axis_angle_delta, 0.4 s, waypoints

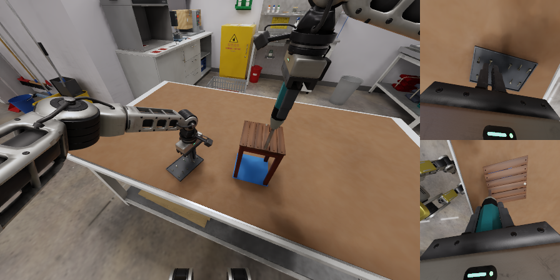R 423 -177 345, -1 1 -100, 96 -28 -1, 34. L 521 80 30, 0 0 -100, -80 61 0, 9. Base. Head 0 44. Camera 122 0 529, 72 0 -70, 0 -100 0

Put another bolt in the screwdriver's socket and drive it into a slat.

right position: 0.0 0.0 -0.4; rotation: -0.70 0.72 -0.04 0.1; gripper: 0.1
left position: 0.0 0.0 0.0; gripper: 0.9
base: 0.0 0.0 0.0
